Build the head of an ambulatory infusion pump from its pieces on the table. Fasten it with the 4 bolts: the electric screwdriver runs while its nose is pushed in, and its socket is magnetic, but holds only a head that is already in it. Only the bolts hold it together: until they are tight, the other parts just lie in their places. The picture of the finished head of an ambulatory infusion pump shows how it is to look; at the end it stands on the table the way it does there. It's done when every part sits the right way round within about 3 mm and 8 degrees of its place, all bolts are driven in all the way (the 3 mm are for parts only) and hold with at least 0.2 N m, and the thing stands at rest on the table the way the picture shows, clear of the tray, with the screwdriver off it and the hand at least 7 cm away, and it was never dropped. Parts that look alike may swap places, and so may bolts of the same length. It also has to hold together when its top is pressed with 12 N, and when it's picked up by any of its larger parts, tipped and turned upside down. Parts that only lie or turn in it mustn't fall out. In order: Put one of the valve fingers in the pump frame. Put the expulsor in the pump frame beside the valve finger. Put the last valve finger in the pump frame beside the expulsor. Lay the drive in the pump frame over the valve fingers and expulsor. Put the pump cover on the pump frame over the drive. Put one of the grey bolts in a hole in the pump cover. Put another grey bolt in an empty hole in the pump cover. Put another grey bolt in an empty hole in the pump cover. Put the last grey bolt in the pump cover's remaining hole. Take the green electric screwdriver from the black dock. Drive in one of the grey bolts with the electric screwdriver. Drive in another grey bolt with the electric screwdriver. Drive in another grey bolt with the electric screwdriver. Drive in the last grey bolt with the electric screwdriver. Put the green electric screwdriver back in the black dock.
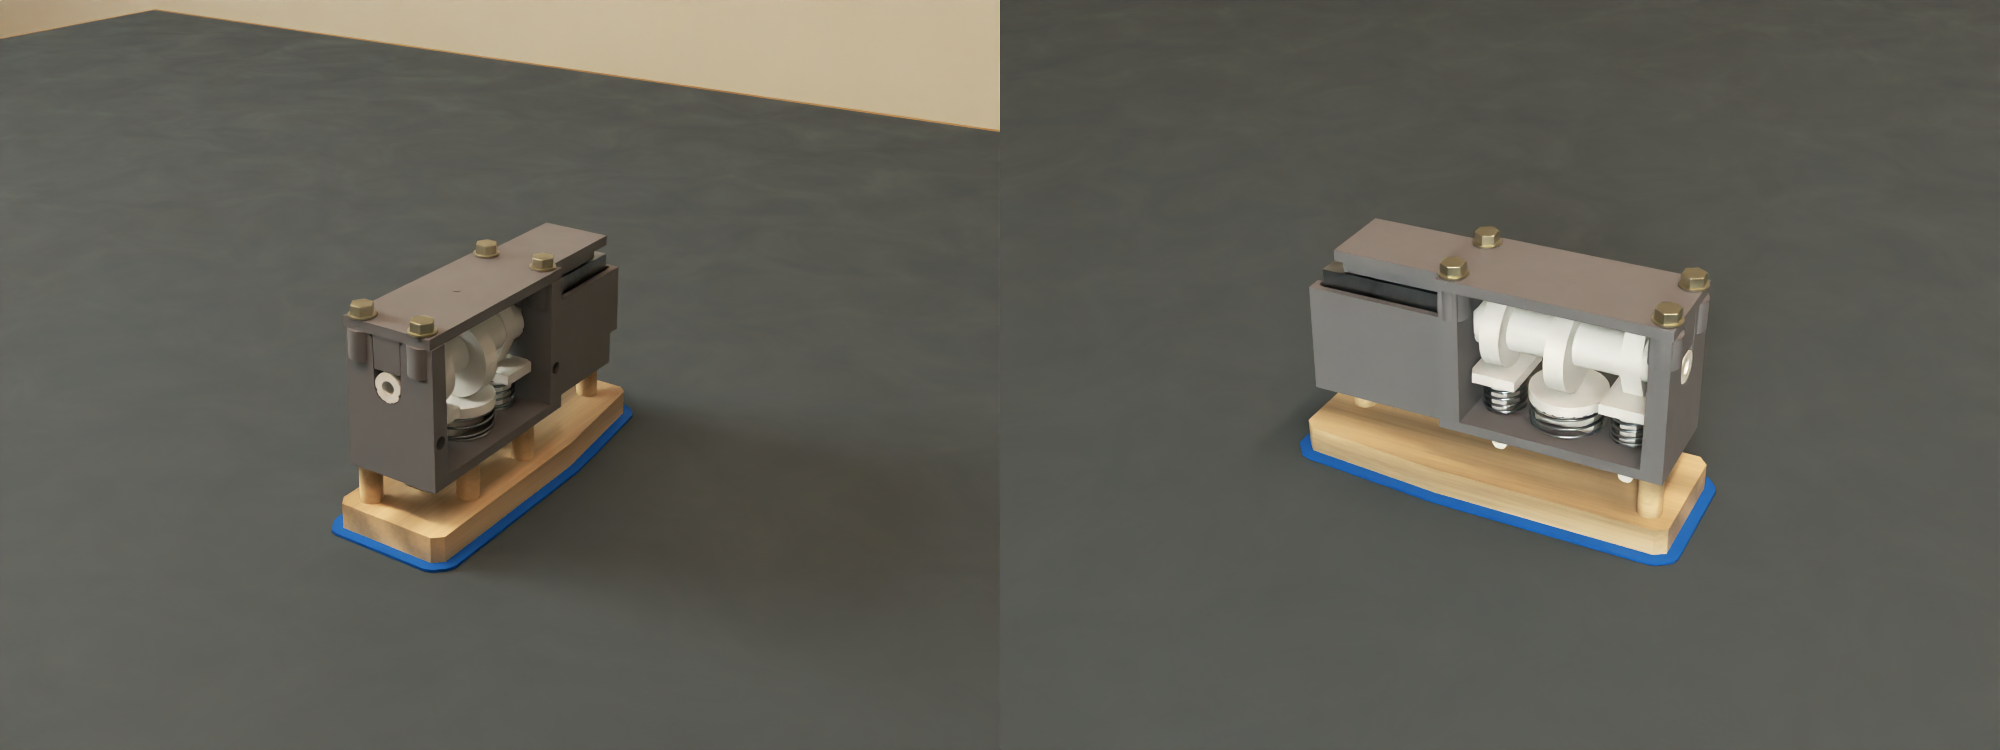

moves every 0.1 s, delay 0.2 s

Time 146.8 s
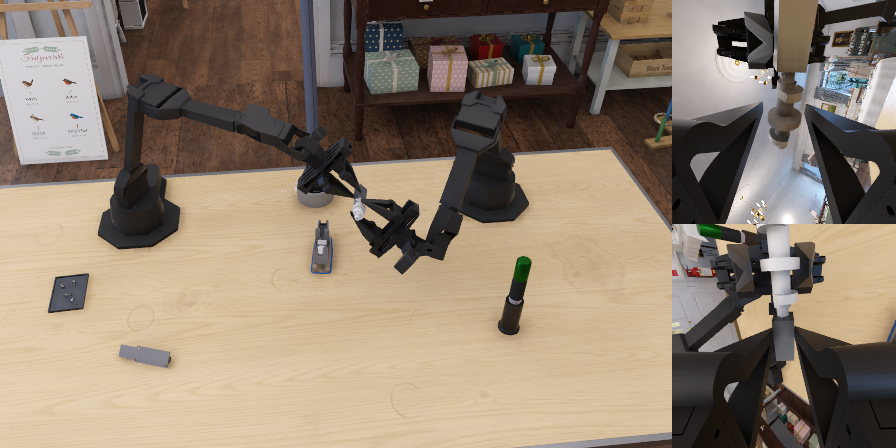C540 R513730548576564495436577503017 L511731533416445501445584499038

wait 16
L500493500
L503496499
L507500498499500501500
L513504497
L518507496498499500500
L522509498497500499500
R502489501 L524507500494502498500
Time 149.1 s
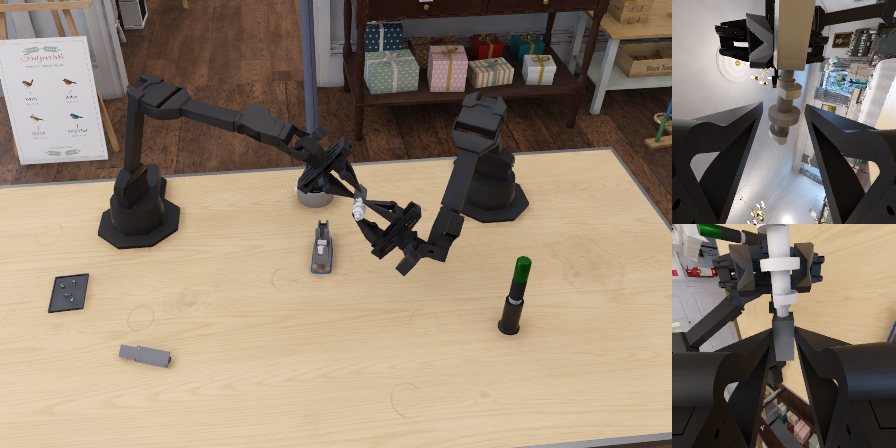C540 R513730548576564495436577503017 L513733533416445502445584499038

R501491503500500499500 L523499504490504497500
R499495505501499502500 L521492506486506496500
R496501510502498505500 L517489509482507493500
R493505514503497509500 L514486511479508491500
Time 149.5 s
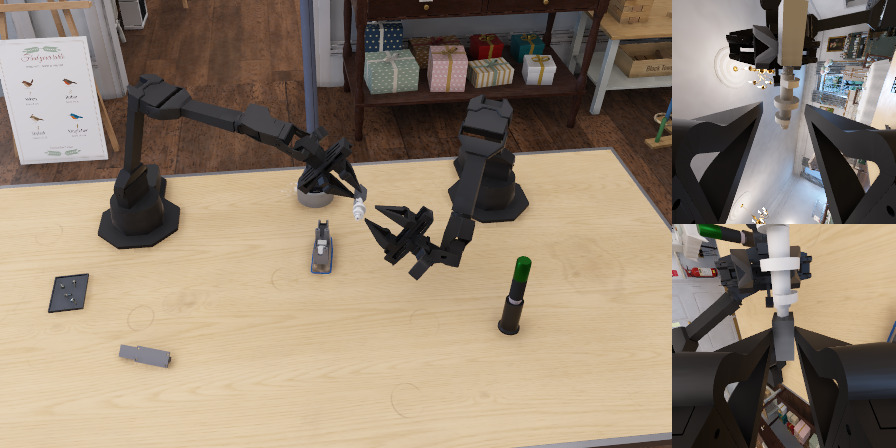C540 R513731548575565495435576503017 L520737533414449508449586496038

R490509518504496512500 L512484512477508490500
R487513521505496515500 L511486512477508489500
R485516523505496518500 L511487512477508488500
R484517523505496519500 L511487512477507488500
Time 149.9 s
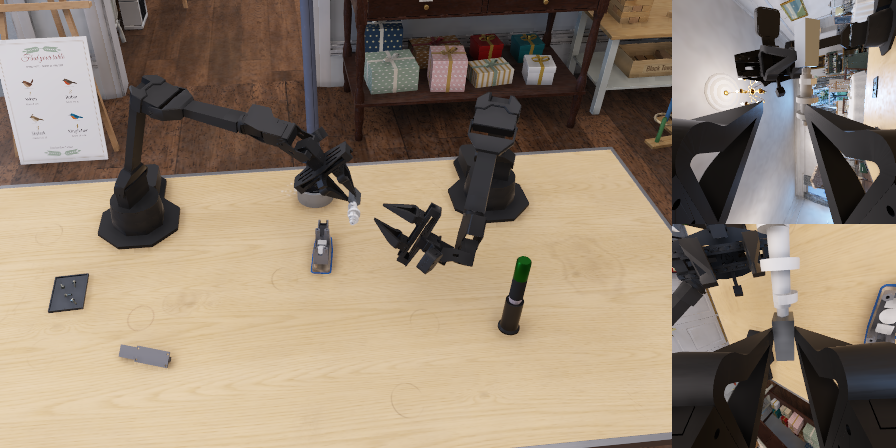C540 R509737553565576501424565505017 L524737536410463524459590484038

R483518524504497520500 L512487511476506488500
R483519524503498520500 L512487510476506488500
R483519523502499521500 L511488510475505488500
R483519523501499521500 L511488509475505487500
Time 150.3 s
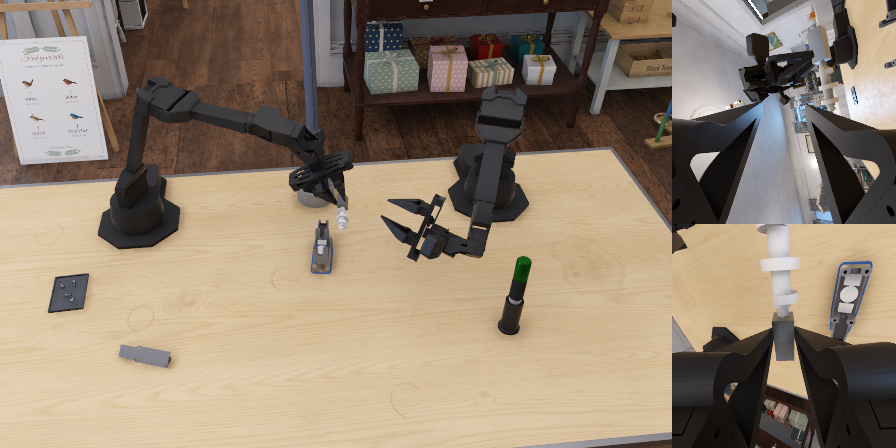C540 R503747560544589508410544506017 L527737540409483538470590468038

R484518521500499520500 L511489509475504488500
R485517519500500518500 L511489508476504488500
R487517516500500515500 L511489508476503488500
R489517513499500512500 L511489508475503488500
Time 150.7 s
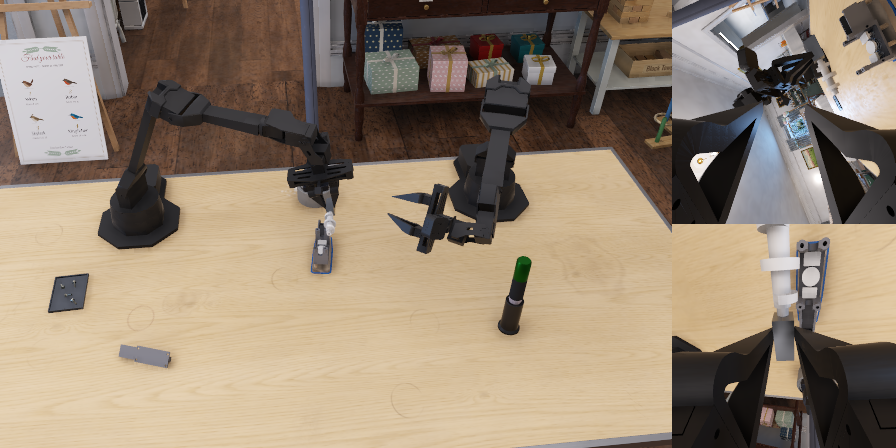C540 R496756567520598509402520506017 L530737543410506544481585450038

R493514508499500507500 L511488508475503488500
R497511505499500504500 L510489508475503488500
R499510502 L510490508476502487500
R500508500 L510492509477502487500
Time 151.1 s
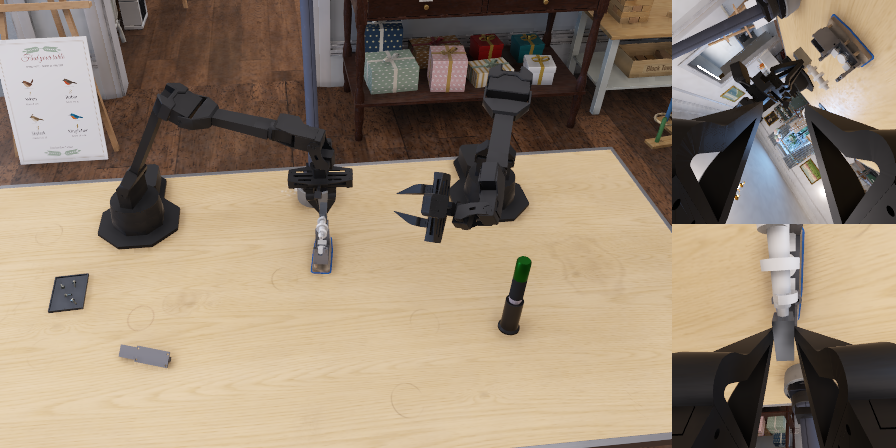C540 R493762571508599509401508506017 L534737546415529544491574433038

R501504500 L510492510477502488500
R501501500 L510493510478502489500
L509493508480501490500
L507493506482501491500
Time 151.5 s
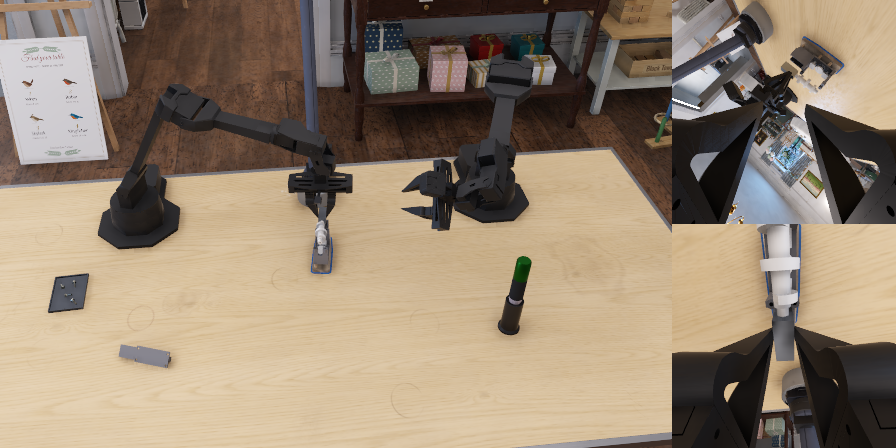C540 R493766571507599509400506507017 L537737549422550537499558419038

L505492505486500494500
L504492504489500496500
hold
hold
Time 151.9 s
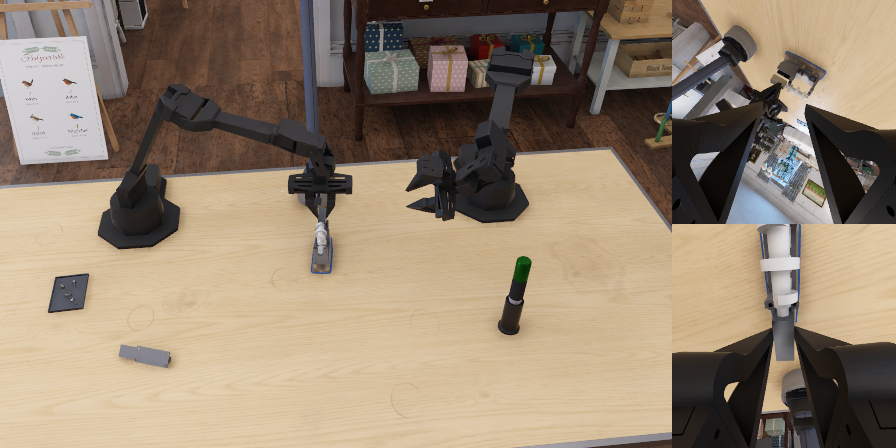C540 R493766571507599509400506507017 L539737550427562529504546411038

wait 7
R502496499
R502497499
R502498499
R502500499499500498500
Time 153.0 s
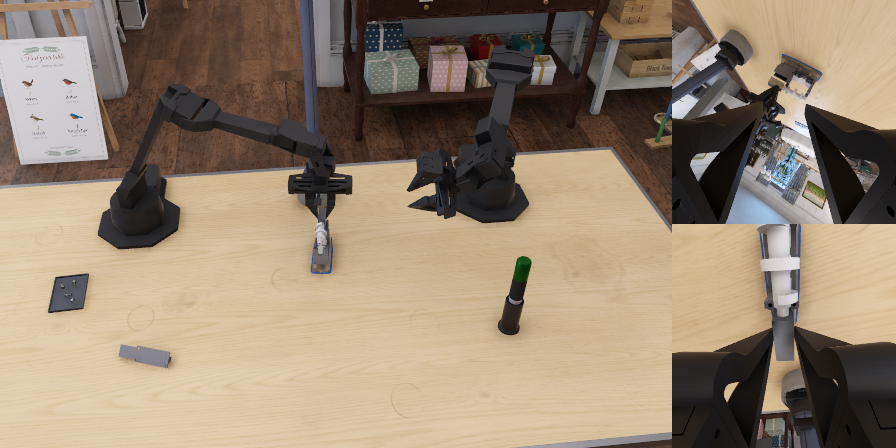C540 R493766571507599509400506507017 L540738550428563528505545411038

R502502499
R502502499
R502501500500500498500
hold
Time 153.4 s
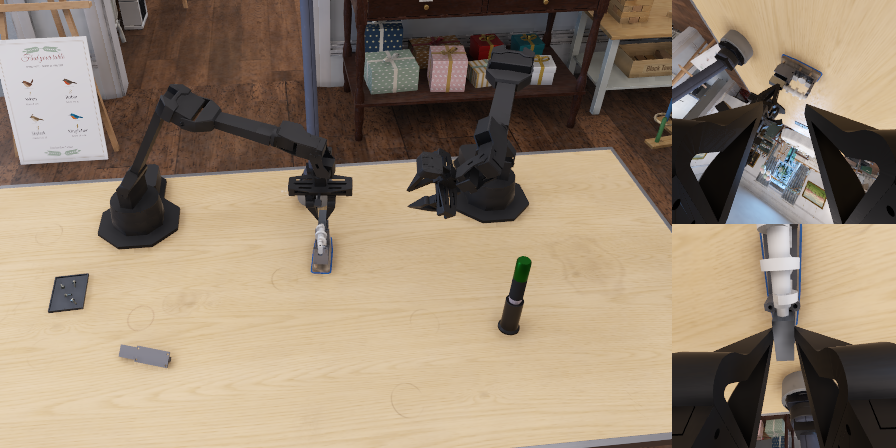C540 R493768571507599508400507507017 L540738550428563528505545411038

hold
hold
hold
hold
R502496500
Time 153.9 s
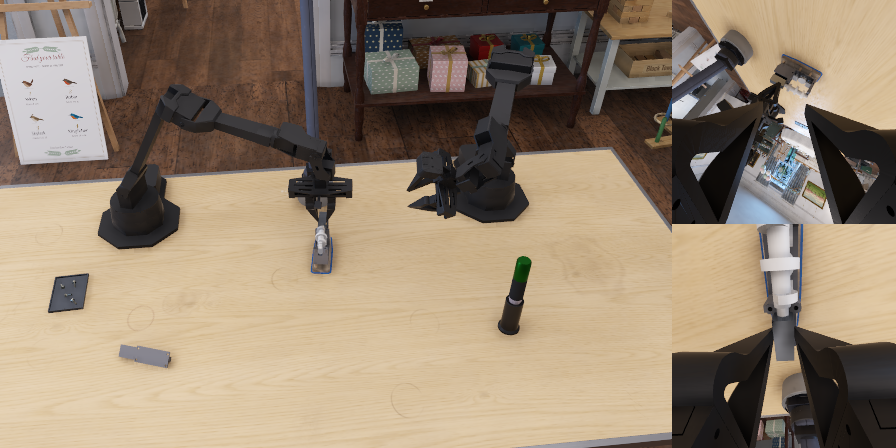C540 R493769571508599509400507507017 L540738550428563528505545411038

R502498500
R502500500
R502502500
R502502500
R502501500
hold
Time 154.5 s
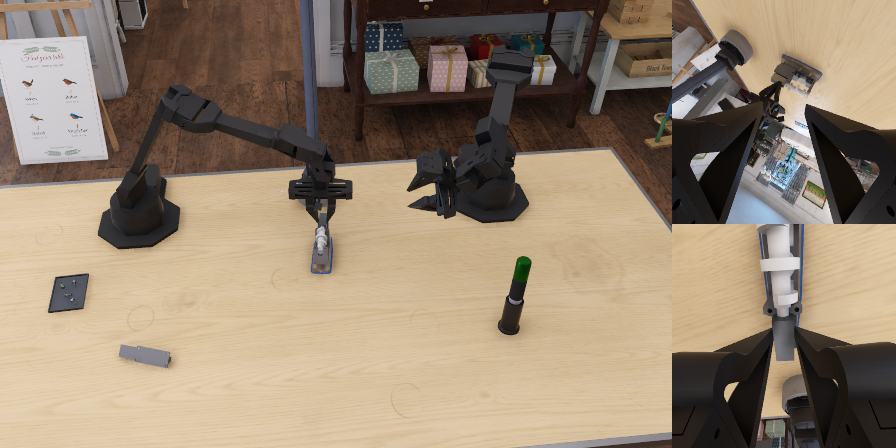C540 R493771571508599509400507507017 L540738550428563528505545411038

R502498500
hold
hold
hold
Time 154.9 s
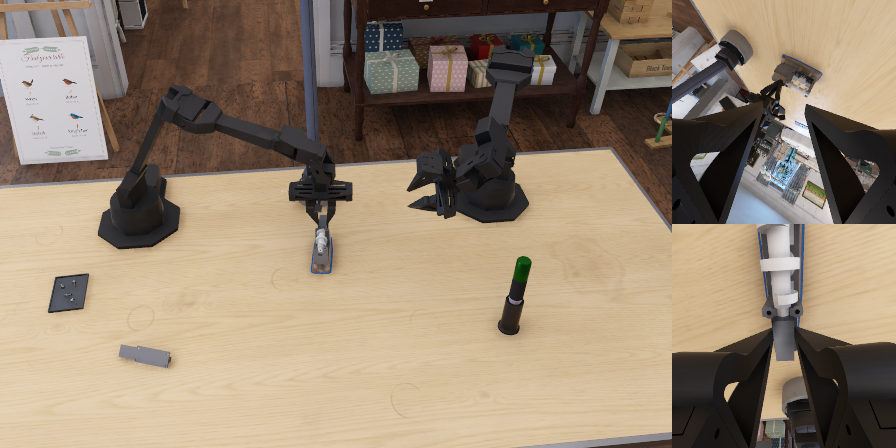C540 R493772571507599509400507507017 L540738550428563528505545411038

hold
R502497500
R502498500
R502500500
R502501500
R501502500
R501502500
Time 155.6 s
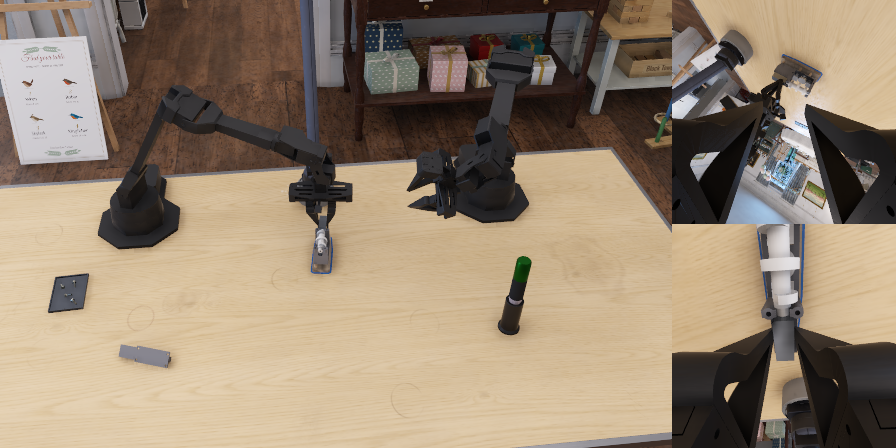C540 R493772571508599509400507507017 L540738550428563528505545411038

R501501500
R502500500500500499500
hold
hold
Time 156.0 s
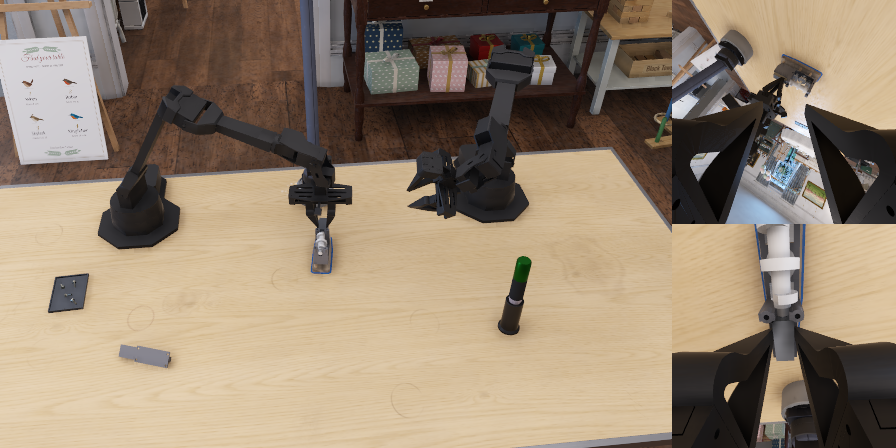C540 R493774571508599509400507507017 L540738550428563528505545411038

hold
hold
R502497500500500499514
R502497500500500499506
hold
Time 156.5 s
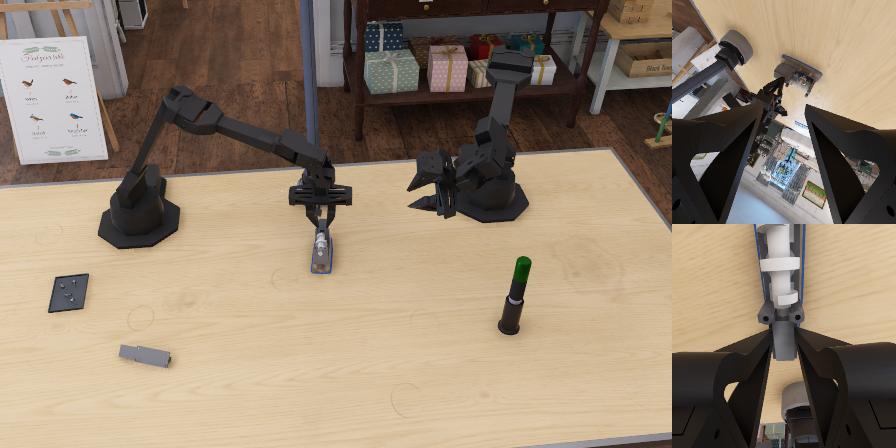C540 R493775571508599509400507507018 L540738550428563528505545411038

hold
R501496500500500499497
hold
hold
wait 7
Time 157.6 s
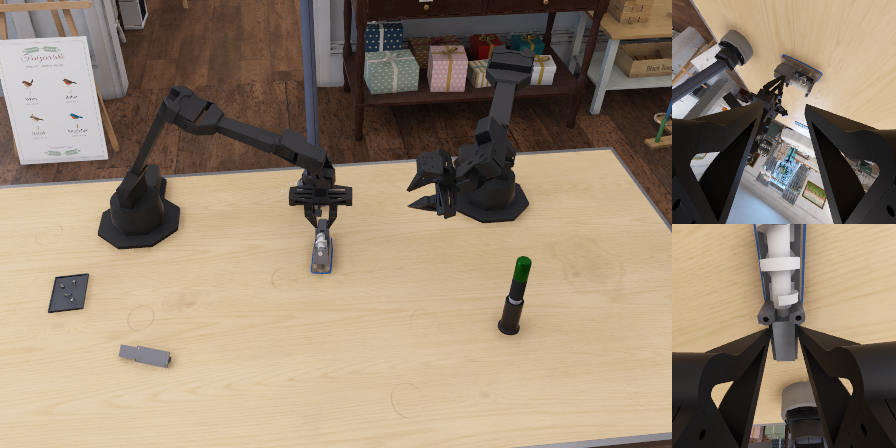C540 R493775571507599509400507507025 L540738550428563528505545411038

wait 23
R502493500
R503490500500500498500
R504481498499500497500
R503470496498500495500
R498462492497499495500
R491458488494498495500
R481458480491496496526
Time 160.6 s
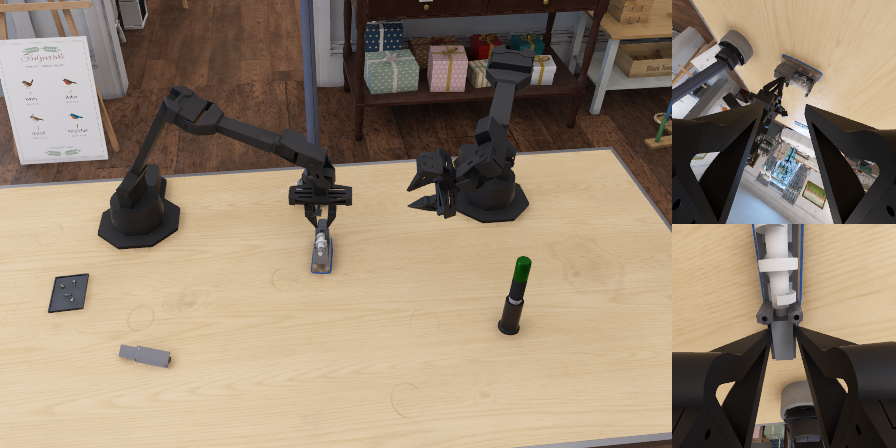C540 R493773570507599508400506506022 L540738550428563528505545411038

R471464473487495498500
R462470465484493499500
R454473460481491500500
R450476456480490501500
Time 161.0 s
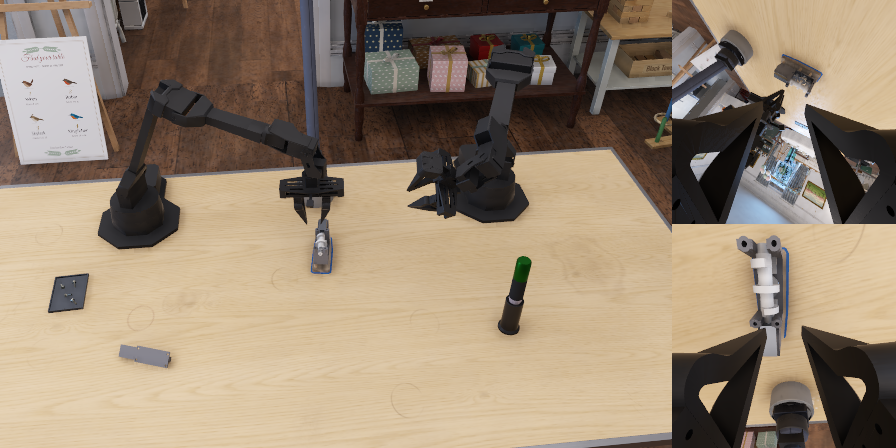C540 R486766565507600500400507501037 L540738550428564528505545411038

R447480455480489503500
R447484456480488504500
R447488456481486505500
R448490456482485507500
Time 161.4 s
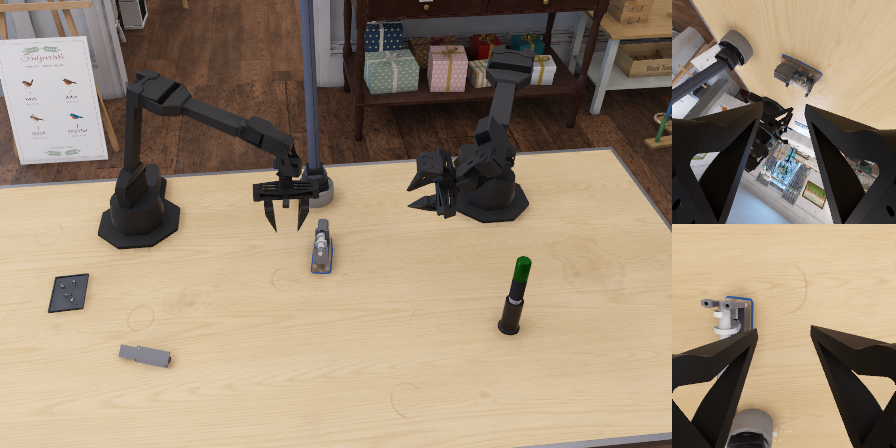C540 R468763550502597478401499486048 L540738550428564528505545411038

R448492456483485508500
R448493457484485510500
R448494457485485511500
R449495458486484512500
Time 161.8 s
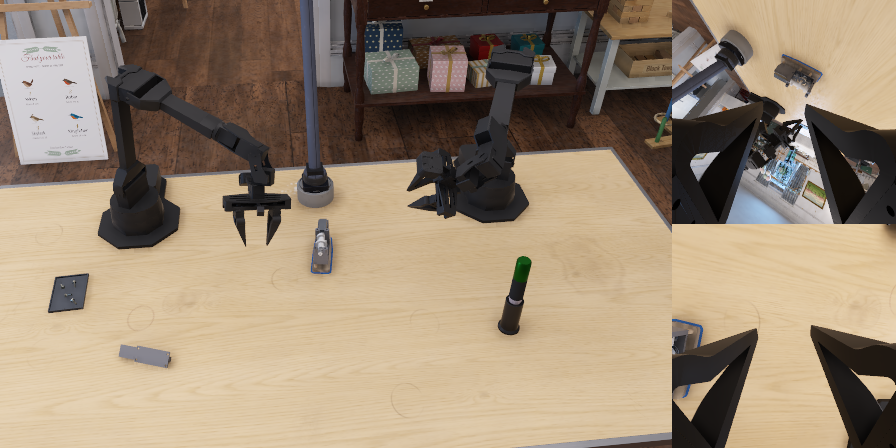C540 R452763536497592461406484471048 L540738550428564528505545411038

R450495458487483513500
R450495458488483514500
R450495458489483515500
R450497459490482516500
